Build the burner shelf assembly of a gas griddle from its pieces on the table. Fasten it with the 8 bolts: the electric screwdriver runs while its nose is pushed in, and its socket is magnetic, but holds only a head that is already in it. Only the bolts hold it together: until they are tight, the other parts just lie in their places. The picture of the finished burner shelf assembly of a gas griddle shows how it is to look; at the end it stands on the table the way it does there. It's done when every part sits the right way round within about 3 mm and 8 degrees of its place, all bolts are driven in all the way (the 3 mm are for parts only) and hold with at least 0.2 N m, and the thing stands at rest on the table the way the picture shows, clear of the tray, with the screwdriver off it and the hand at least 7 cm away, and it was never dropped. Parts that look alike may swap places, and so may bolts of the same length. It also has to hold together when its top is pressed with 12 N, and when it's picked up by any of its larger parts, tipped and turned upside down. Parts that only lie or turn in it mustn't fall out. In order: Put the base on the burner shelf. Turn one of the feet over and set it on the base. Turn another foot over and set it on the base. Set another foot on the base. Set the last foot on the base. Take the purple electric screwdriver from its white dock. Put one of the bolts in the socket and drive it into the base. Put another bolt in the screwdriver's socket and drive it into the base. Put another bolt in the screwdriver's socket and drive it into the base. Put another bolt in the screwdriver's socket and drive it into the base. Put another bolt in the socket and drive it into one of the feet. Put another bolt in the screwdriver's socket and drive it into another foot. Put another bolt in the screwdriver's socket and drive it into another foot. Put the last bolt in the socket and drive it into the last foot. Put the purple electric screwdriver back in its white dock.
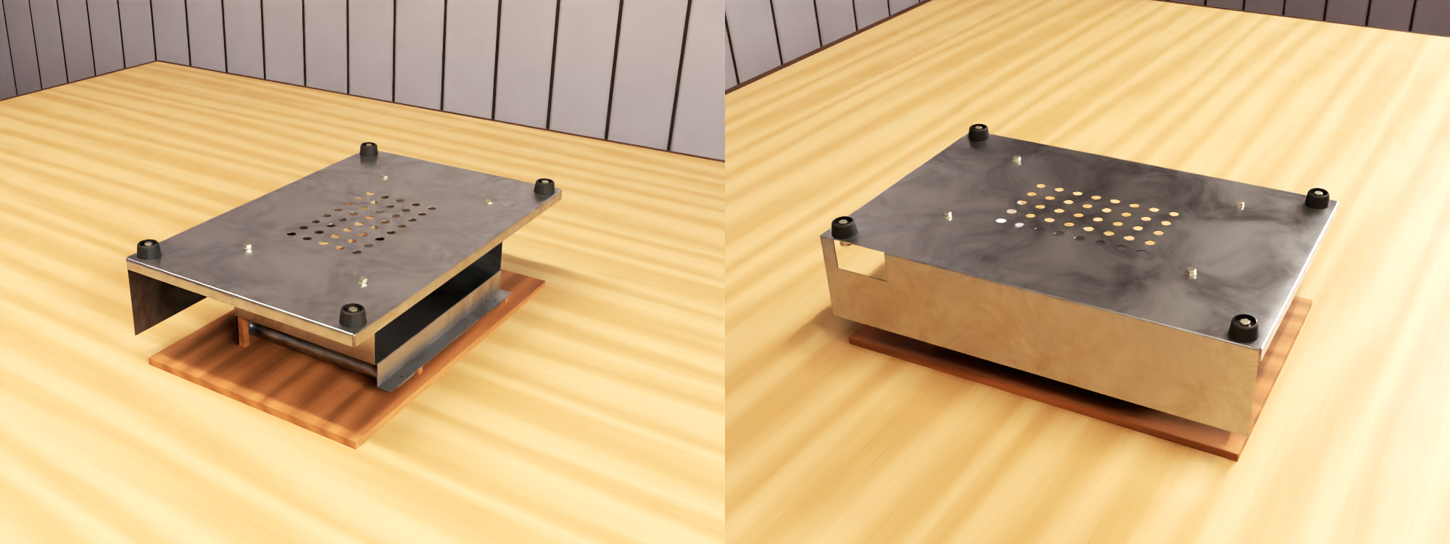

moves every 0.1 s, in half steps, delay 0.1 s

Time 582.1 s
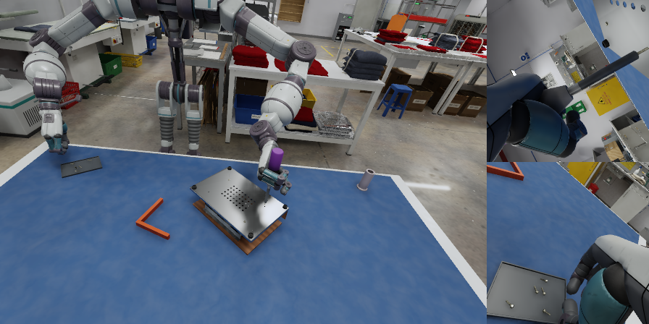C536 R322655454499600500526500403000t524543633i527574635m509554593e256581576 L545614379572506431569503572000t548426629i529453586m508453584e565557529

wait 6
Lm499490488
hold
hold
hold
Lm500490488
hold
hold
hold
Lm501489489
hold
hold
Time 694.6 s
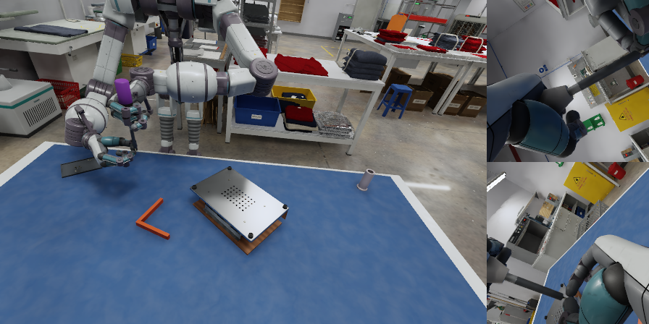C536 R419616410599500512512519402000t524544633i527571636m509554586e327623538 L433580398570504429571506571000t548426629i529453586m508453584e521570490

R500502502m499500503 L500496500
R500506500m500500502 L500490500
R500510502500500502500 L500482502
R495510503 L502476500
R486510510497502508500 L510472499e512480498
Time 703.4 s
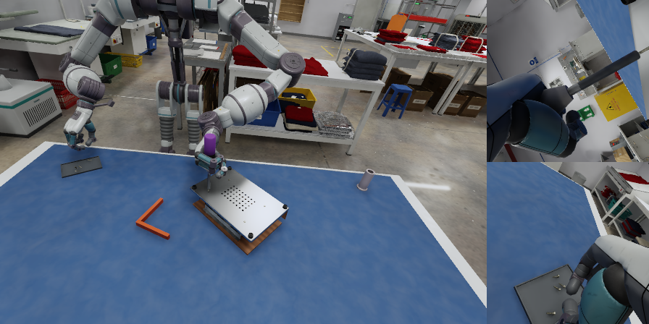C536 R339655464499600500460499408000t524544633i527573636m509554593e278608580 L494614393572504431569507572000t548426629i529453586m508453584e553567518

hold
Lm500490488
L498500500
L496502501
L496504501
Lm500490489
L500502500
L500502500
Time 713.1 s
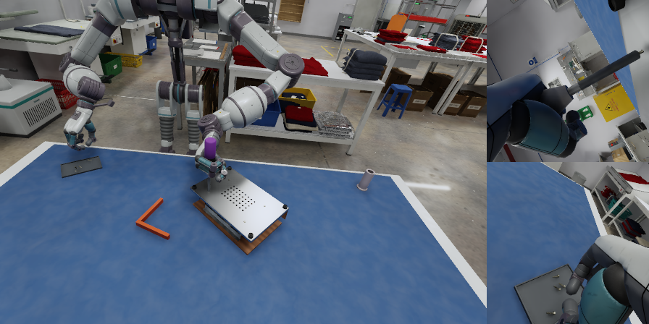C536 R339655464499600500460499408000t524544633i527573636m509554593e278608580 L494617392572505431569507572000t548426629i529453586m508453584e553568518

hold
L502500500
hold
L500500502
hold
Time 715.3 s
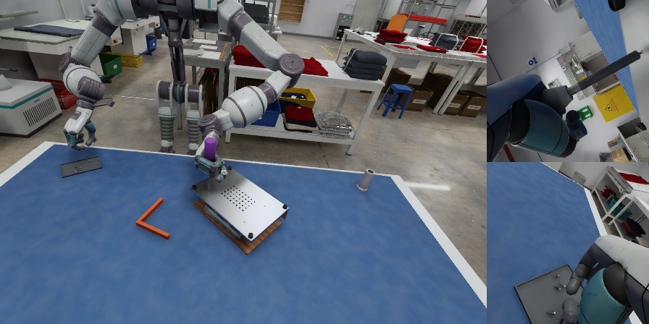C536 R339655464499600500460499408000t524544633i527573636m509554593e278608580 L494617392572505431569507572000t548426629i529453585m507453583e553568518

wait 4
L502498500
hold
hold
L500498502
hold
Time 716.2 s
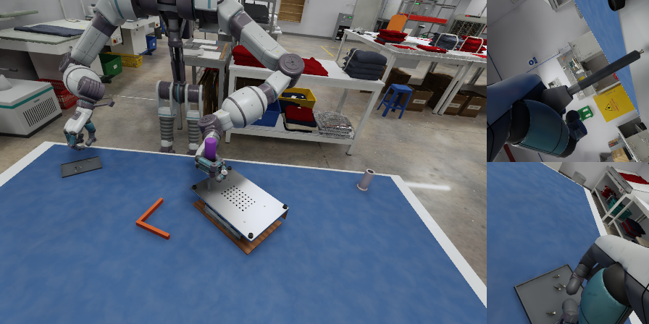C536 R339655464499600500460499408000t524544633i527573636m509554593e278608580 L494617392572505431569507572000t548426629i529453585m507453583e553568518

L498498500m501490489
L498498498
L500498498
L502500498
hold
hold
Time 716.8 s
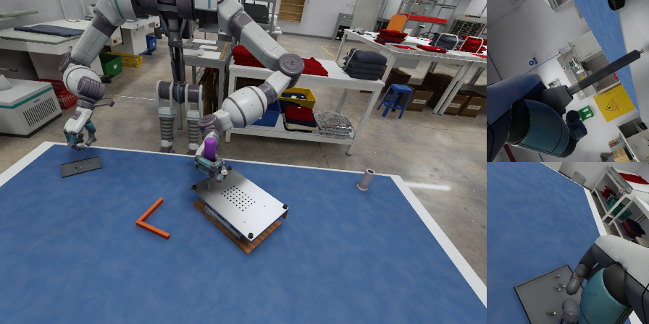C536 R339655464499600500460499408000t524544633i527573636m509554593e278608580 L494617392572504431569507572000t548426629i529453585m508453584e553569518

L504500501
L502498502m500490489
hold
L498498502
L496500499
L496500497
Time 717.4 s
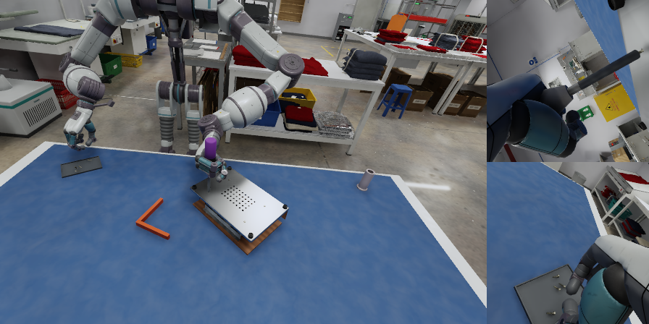C536 R339655464499600500460499408000t524544633i527573636m509554593e278608580 L494617392572504431569507572000t548426629i529453585m508453584e553569518

L499500496
L502500498
L504500499
L504500501
L504498503
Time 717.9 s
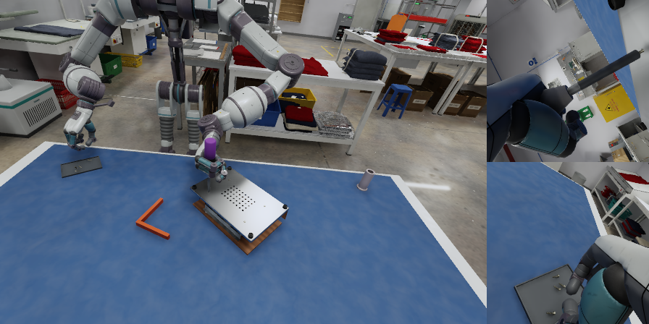C536 R339655464499600500460499408000t524544633i527573636m509554593e278608580 L494617392572505431569506572000t548426629i529453585m508453584e553569518

L500498502
hold
L498498500
hold
hold
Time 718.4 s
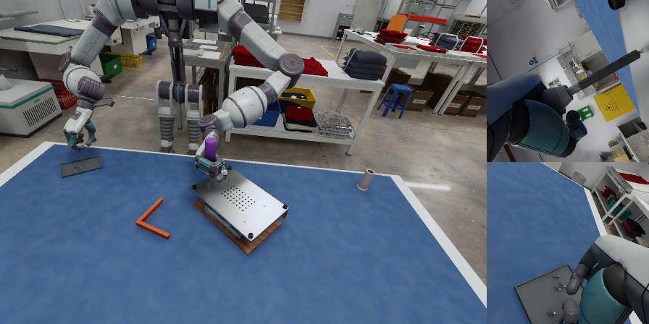C536 R339655464499600500460499408000t524544633i527573636m509554593e278608580 L494617392572504431569507572000t548426629i529453585m508453584e553569518

hold
hold
hold
Lm500490489
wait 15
L500500500
hold
L500502500i501490486
hold
hold
hold
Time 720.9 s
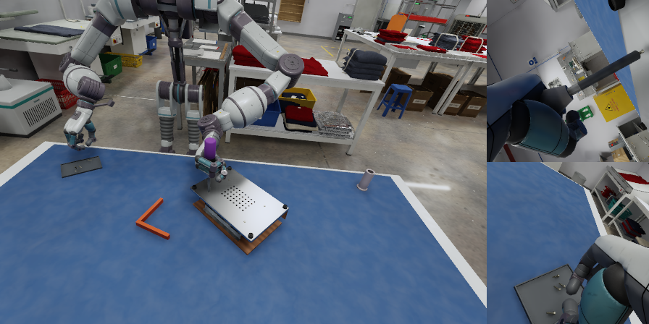C536 R339655464499600500460499408000t524544633i527573636m509554593e278608580 L494617392572505431569507572000t548426629i529453586m508453584e552569518

hold
hold
hold
hold
Li502490485
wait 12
Li502491485
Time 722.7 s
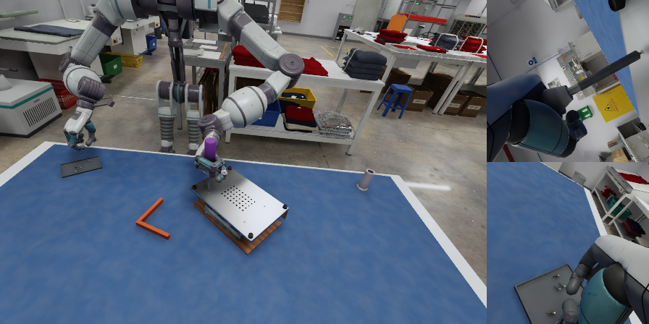C536 R339655464499600500460499408000t524544633i527573636m509554593e278608580 L494617392572505431569507572000t548426629i529453585m507453584e553569518

hold
hold
L500502500
L502504498
hold
L500504498
L500506500
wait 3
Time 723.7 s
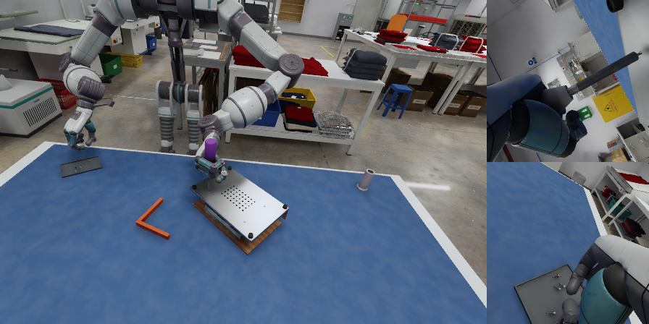C536 R339655464499600500460499408000t524544633i527573636m509554593e278608580 L494618392572506431569507572000t548426629i529453585m507453584e552569518

L502504500
hold
hold
L500504498
hold
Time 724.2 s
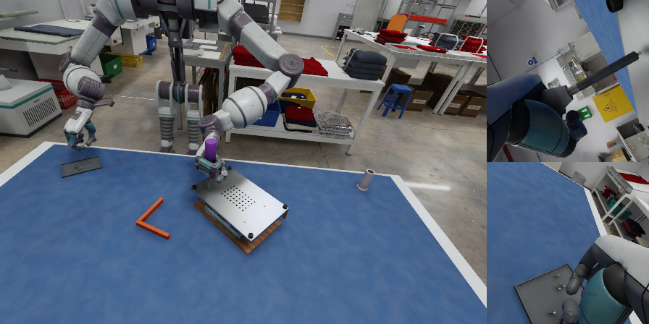C536 R339655464499600500460499408000t524544633i527573636m509554593e278608580 L494618392572506431569507572000t548426629i529453585m507453584e552569518

L500506500
hold
hold
Li503490486
L502506500
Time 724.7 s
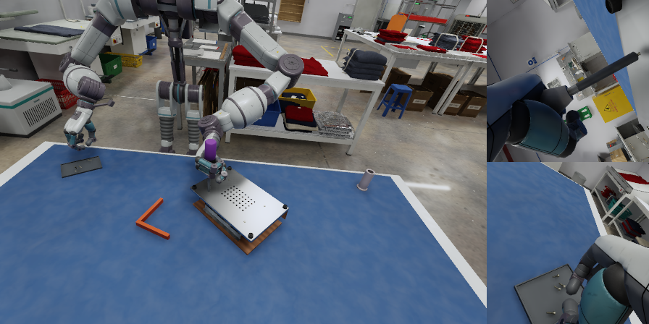C536 R339655464499600500460499408000t524544633i527573636m509554593e278608580 L494618392572506431569507572000t548426629i529453585m507453584e552569518

hold
hold
L500506498
Li502490485
hold
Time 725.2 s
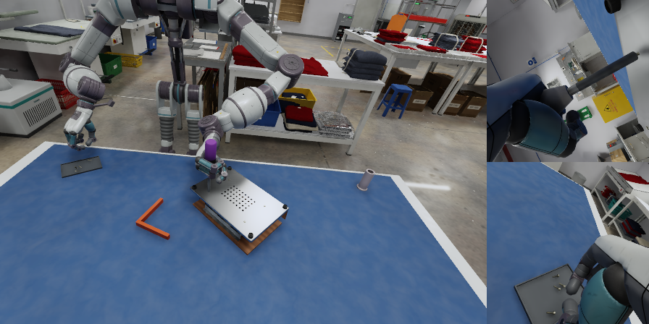C536 R339655464499600500460499408000t524544633i527573636m509554593e278608580 L494619392572506431569507572000t548426629i530453586m508453584e552569518

hold
L502506500
Le497498495
L500506500
hold
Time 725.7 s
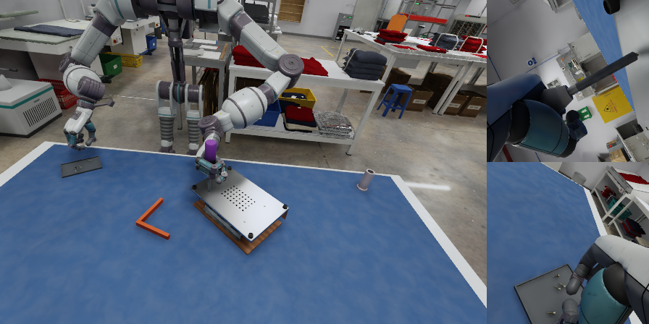C536 R339655464499600500460499408000t524544633i527573636m509554593e278608580 L494619392572506431569507572000t548426629i530453585m508453584e552569518

Li502490485
hold
L500506500
hold
Li501490485
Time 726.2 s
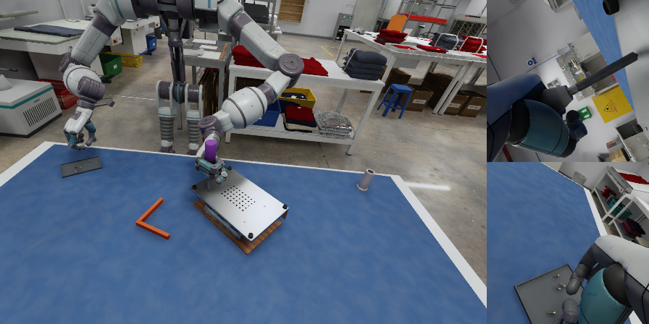C536 R339655464499600500460499408000t524544633i527573636m509554593e278608580 L494619392572506431569507572000t548426629i529453585m508453584e552569518

L502506498
Lm501490489
hold
L500506500
hold
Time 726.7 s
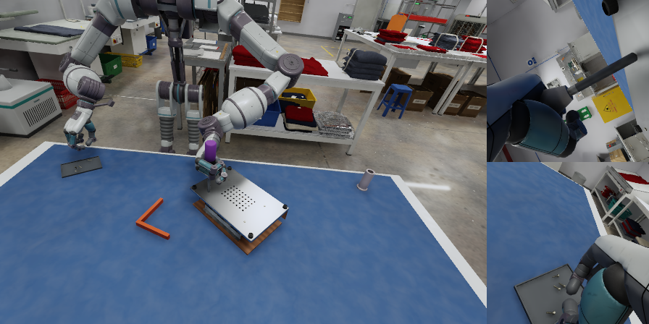C536 R339655464499600500460499408000t524544633i527573636m509554593e278608580 L494619392572506431569507572000t548426629i529453585m508453584e552569518

hold
Li502490485
hold
hold
hold
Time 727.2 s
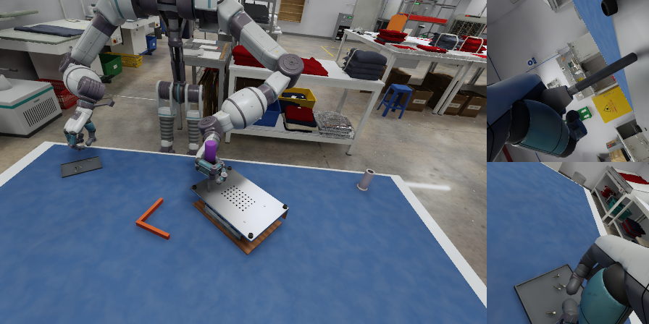C536 R339655464499600500460499408000t524544633i527573636m509554593e278608580 L494620392572506431569507572000t548426629i529453585m508453584e552569518

hold
Li502490486
hold
hold
hold
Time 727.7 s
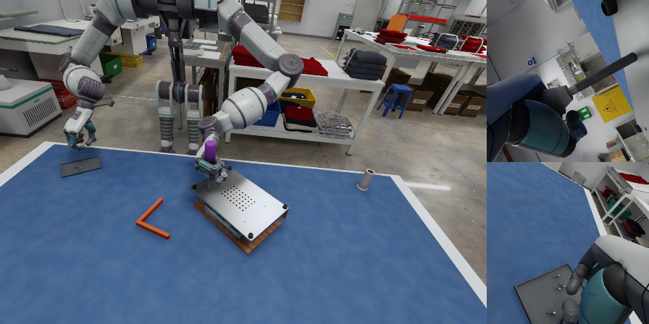C536 R339655464499600500460499408000t524544633i527573636m509554593e278608580 L494620392572506431569507572000t548426629i529453585m508453583e552569518

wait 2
L500504500
L500500502
L500498502m500489489
L498498502
L498498502
L498498502
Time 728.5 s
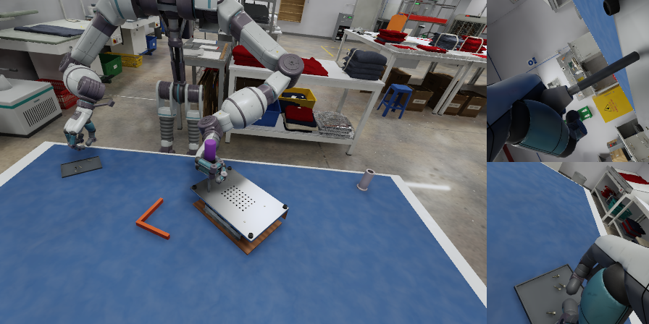C536 R339655464499600500460499408000t524544633i527573636m509554593e278608580 L494619392572506431569507572000t548426629i529453586m508453584e552569518

L498496502
L498494502
L500492500
L500488500
L500484500
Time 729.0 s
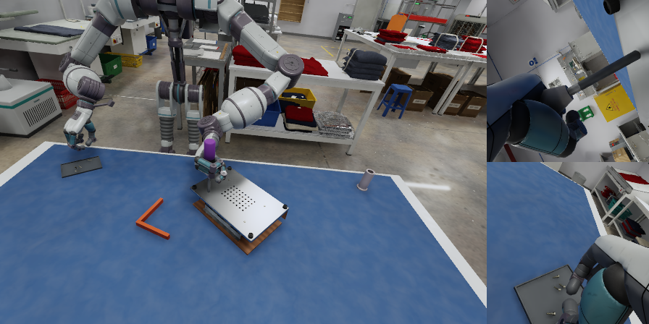C536 R339655464499600500460499408000t524544633i527573636m509554593e278608580 L494618392572504431569507572000t548426629i529453586m508453584e552569518

L500486502
L500492502m500490489
L500494500
L500494500
hold
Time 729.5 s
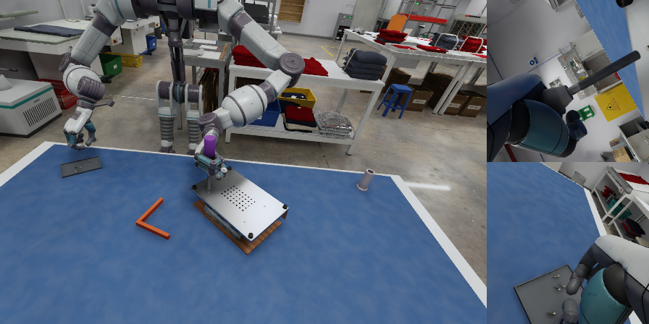C536 R339655464499600500460499408000t524544633i527573636m509554593e278608580 L494615392572504431569507572000t548426629i529453586m508453584e553568518

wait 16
Li502491485
hold
hold
hold
hold
hold
hold
hold
hold
hold
hold
hold
hold
Lm501490488
hold
hold
hold
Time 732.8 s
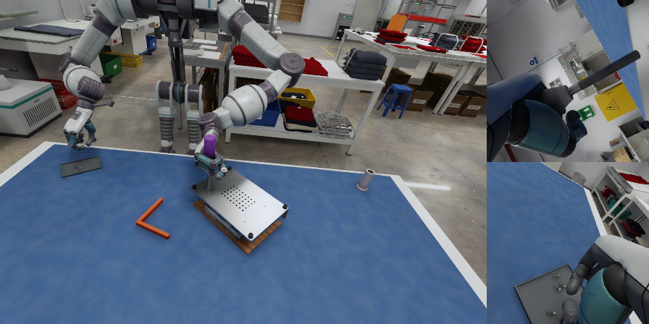C536 R339655464499600500460499408000t524544633i527573636m509554593e278608580 L494615392572504431569507572000t548426629i529453585m508453583e553568518

hold
hold
Lm500490489
hold
hold
hold
hold
hold
hold
hold
hold
hold
hold
hold
Lm500490489
hold
hold
hold
hold
Li501490485
hold
hold
hold
hold
hold
hold
hold
hold
Li502490485
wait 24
Li502491485
hold
Lm500489489
hold
hold
hold
hold
hold
hold
hold
hold
hold
hold
hold
hold
hold
hold
hold
Lm500490489
hold
hold
hold
hold
hold
hold
hold
hold
hold
hold
hold
hold
hold
Lm501490489
hold
hold
Li502490486
hold
Lm500490489
hold
hold
hold
hold
hold
hold
hold
hold
hold
hold
Li501490485
Lm500490489
hold
hold
hold
hold
hold
hold
Li502491485
hold
hold
hold
hold
hold
hold
hold
hold
hold
hold
hold
hold
Lm500490488
hold
hold
hold
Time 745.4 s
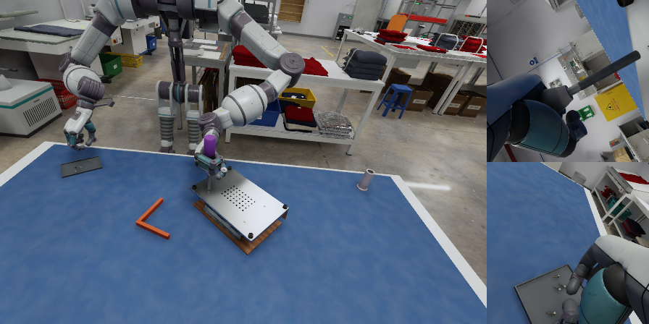C536 R339655464499600500460499408000t524544633i527573636m509554593e278608580 L494615392572504431569507572000t548426629i529453585m507453583e553568518

hold
hold
Lm500490489
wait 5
R500504500500498500500
R500518500499492504500
R500536500497484508500e490490503
R500554500496478512500
R500562498496476512500
R502560500497480508500
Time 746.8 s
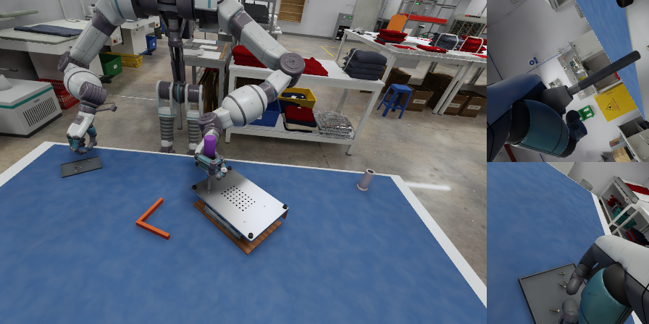C536 R339660464495600499468497405000t524544633i527573636m509554593e276607580 L494615393572504431569507572000t548426629i529453585m507453583e553568518

R500550500497488504500
R500534502
R500518502
hold
Lm501490489
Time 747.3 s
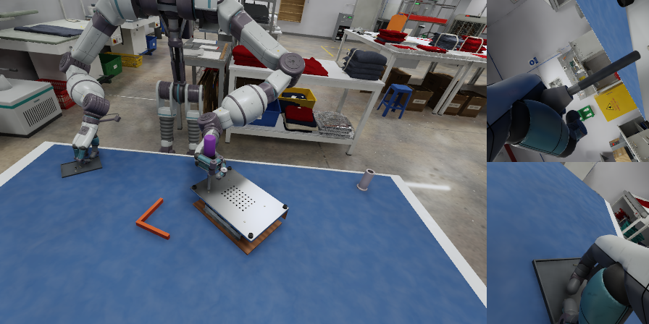C536 R338673463490599496480494402000t524544633i527573636m509554593e277607582 L494615392572504431569507572000t548426629i529453585m507453583e553568518

hold
hold
Rt500499501
hold
Rt501499501
hold
Lm500490489
hold
Rt500498501
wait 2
Rt500498500
R500502500
Li502490486
R500502500
Rt500500501i500498500
R500504500t500504501i501495500
Ri501495500
Rt500504500i501495500
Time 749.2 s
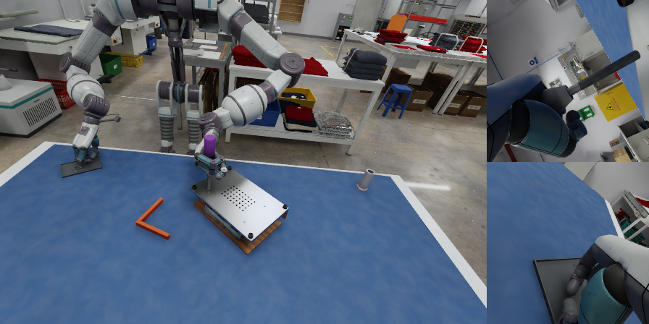C536 R338673463490599496480494402000t524544633i527571636m509554593e277608582 L494615393572504431569507572000t548426629i529453586m508453583e553568518

Rt500504500i500496500
Rt500504500
Rt500504500
Rt500501499i500498500m500500499
Rt501502498i501496499m500500497
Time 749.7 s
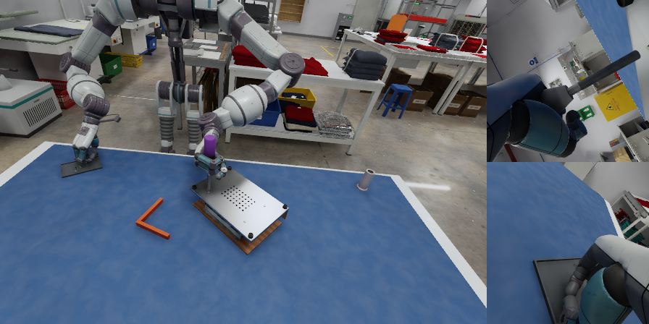C536 R339673463491599496479494402000t524549634i528566635m509554593e277608582 L494615393572504431569507572000t548426629i529453586m508453583e553568518

Ri501496498m500499496
Rt501504498m500500496
Ri500496498m500500496e547542537
Rm500500496
Rt500504498m500500496 Lm500489489
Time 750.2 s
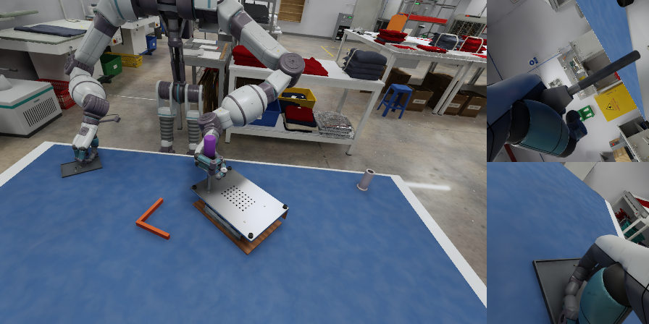C536 R339673463491600496479494402000t525549633i528565635m509554587e281610585 L494615392572504431569506572000t548426629i529453586m508453583e553568518

Rm500500496
Ri501496498m500500496
Rm500500496
R498496500m500501497
R500488500
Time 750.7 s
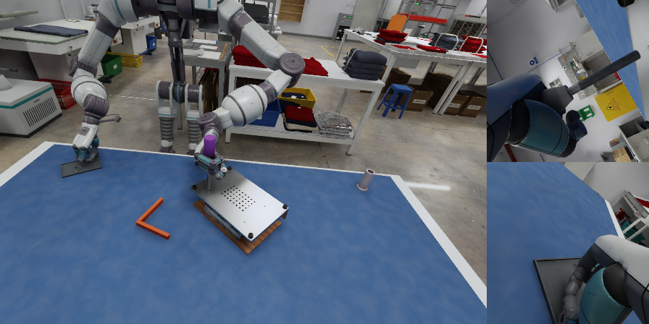C536 R339673463491599496480494402000t525549633i528565635m509554581e283613587 L494615392572504431569507572000t548426629i529453586m508453584e553568518

R500478498500504500500m500502499
R500472498500510500500m500501499 Li502491485
R500476498502524498500
R500488498507542495500 Lm500490489
R501498496507554495500
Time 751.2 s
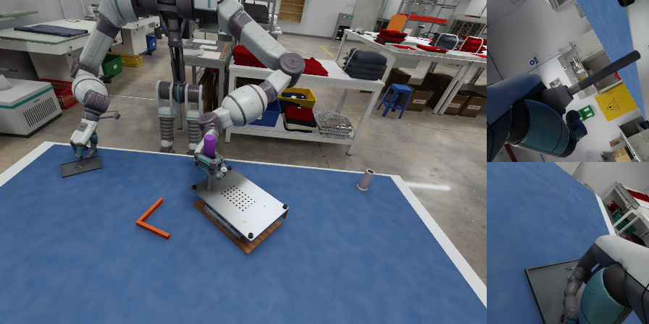C536 R338668463492600498468495406000t524549633i528565635m509556579e286615586 L494615393572504431569507572000t548426629i529453586m508453584e553568518

R501502494505556497500e578548475
R503500496502556498500
R501498496500556498500
R500502498500556500500
R500502498498558502500e579534471
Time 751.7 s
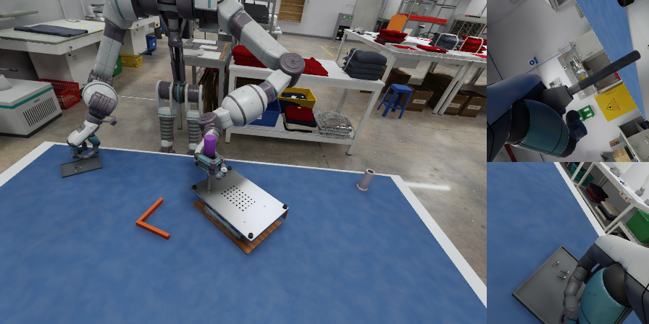C536 R339668462497600503429500429000t524549633i528564635m509556579e305627582 L494615392572504431569507572000t548426629i529453586m508453584e553568518

R502500498498558502500
R503500496498556500500
R501500496498556500500
R500502498500556502500 Li501490485
R501506496500552502500e566510461
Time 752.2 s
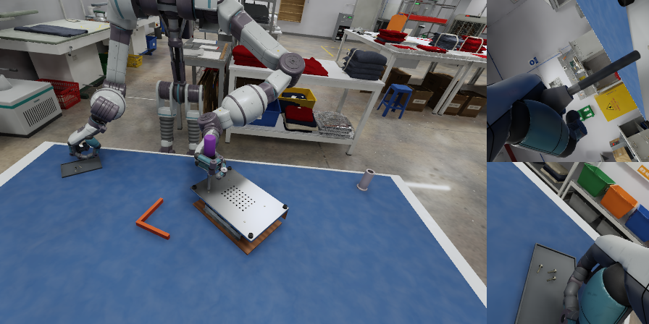C536 R339668461500600501403500478000t524549633i528564635m509556579e326634575 L494615392572504431569507572000t548426629i529453586m508453584e553568518

R503514496498546502500
R500520498500530502500
R502522500502514502500
R498516500t501504498
R500512500
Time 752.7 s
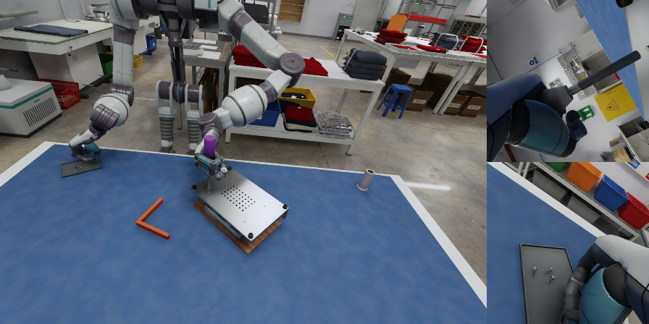C536 R339672461500600501400500506000t524549633i528564635m509556579e339636569 L494615392572504431569507572000t548426629i529453586m507453584e553568518

R500508500
R500504500 Li502491485
hold
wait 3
Rt501503499i500498499
Rt500501500i500499500
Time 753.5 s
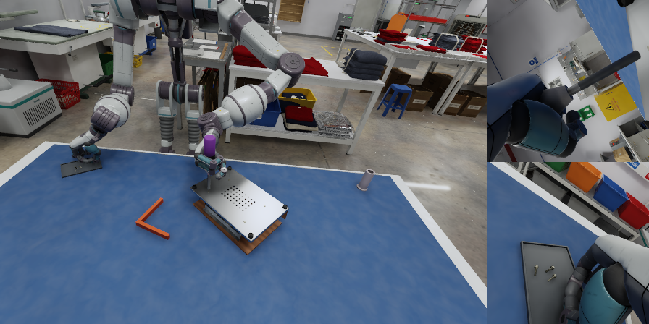C536 R339673461499600501400499506000t524549633i528564635m509556579e339636569 L494615392572504431569507572000t548426629i529453585m507453584e553568518

Rt500499500i500501500
hold
Rt500498500i500502500
Rt500498500
Rt500496500i499504500
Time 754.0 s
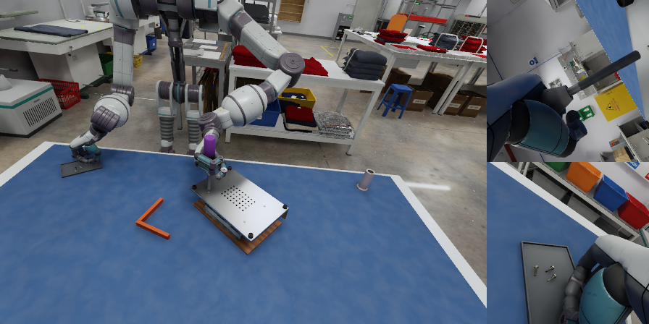C536 R339673461499600501400499506000t524547633i528565635m509556579e339636569 L494615393572504431569507572000t548426629i529453585m507453584e553568518

Rt500495500i499509500m500499505
Rt500497500m500498508
Ri499504501m500498509
Rm500500508
Rm500501506
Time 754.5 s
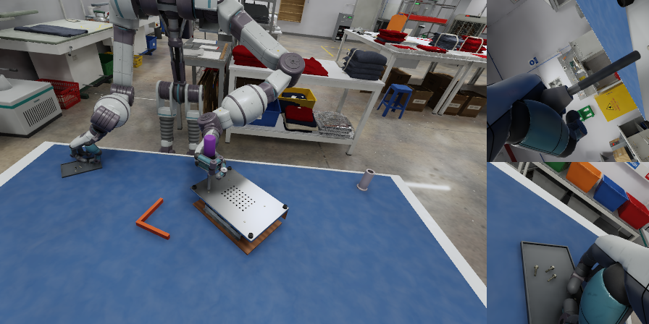C536 R339673461499600501400499506000t524543633i527574635m509553586e339636569 L494615392572504431569507572000t548426629i529453585m507453584e553568518

hold
hold
hold
Lm501490488
hold
hold
hold
hold
Lm500490489
hold
hold
Ri500500501
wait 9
Ri499501500
hold
hold
hold
hold
hold
hold
R500500500 Lm500490489
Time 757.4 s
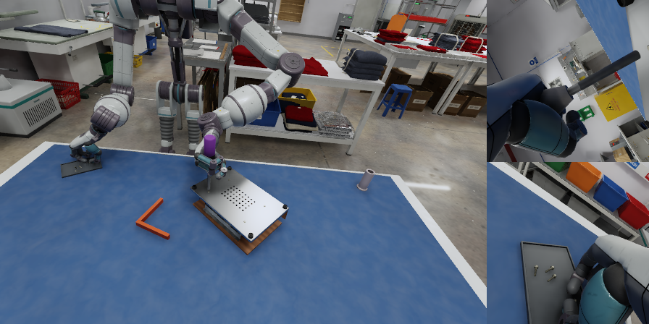C536 R339673461499600501400499506001t524543633i527573635m509554592e339636569 L494615393572504431569507572000t548426629i529453585m508453583e553568518

R500492500i499501501
R500480500500498500500
R500464502498490500500i500499500
R500456502500478500500e463494507
R500468502500462500500
R498484500500448500500
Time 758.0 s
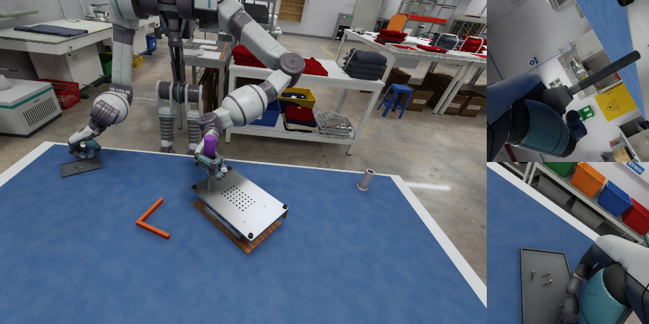C536 R339667461499600501400499498001t524543633i527573636m509554592e336635570 L494615392572504431569507572000t548426629i529453585m508453583e553568518

R498494500500442498500e420484537
R500492500500440498500
R500492500500440498500
R500492500498440498500
R498492500498440498500e411462531 Li502490486
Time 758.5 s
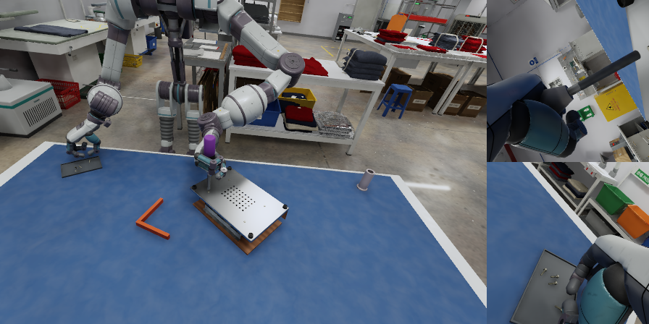C536 R339664461498600501414499450000t524543633i527573636m509554592e316631577 L494615392572504431569507572000t548426629i529453585m508453583e553568518

R500494502498440498500
R498492500498440498500
R500494502501440496500
R498492500501440496500e409440511
R498492500499440496500
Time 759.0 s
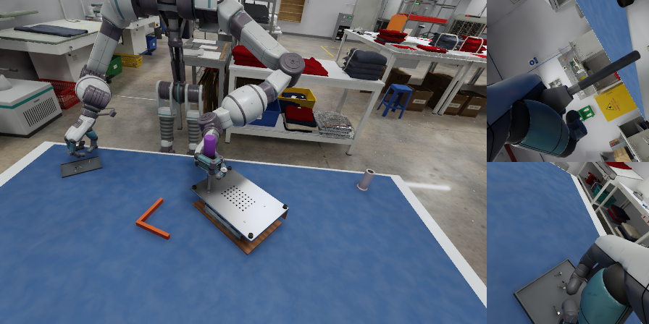C536 R339662461498600500452499412000t524543633i527573636m509554592e294620583 L494615393572504431569507572000t548426629i529453586m508453583e553568518

R498490498498440498500
R500494500500440498500
R500492500501440496500
R498492500501440496500
R496490497501440496500
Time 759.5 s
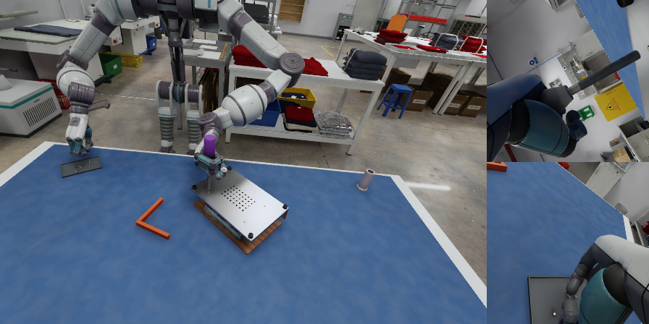C536 R339660460497600500498500400000t524543633i527573636m509554592e273603582 L494615393572504431569507572000t548426629i529453586m508453583e553568518

R496492497501440496500
R498492498501440496500
R498492498501440496500
R498490498501440496500
R496490497501440496500
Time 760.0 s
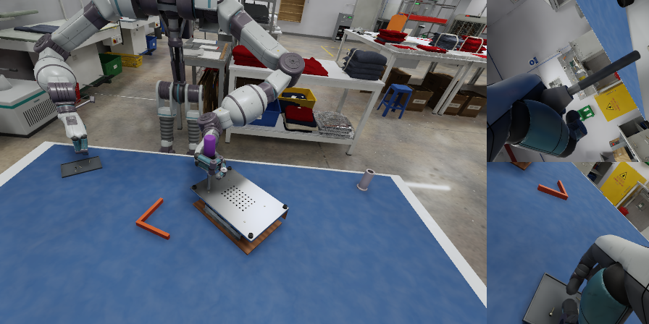C536 R339658460498600499555500417000t524543633i527573636m509554592e259585573 L494615393572504431569507572000t548426629i529453586m508453583e553568518

R497492495501440496500
R499492496500442498500
R501492496502446498500
R501492496502452498500
R501494494502460498500 Lm500489489
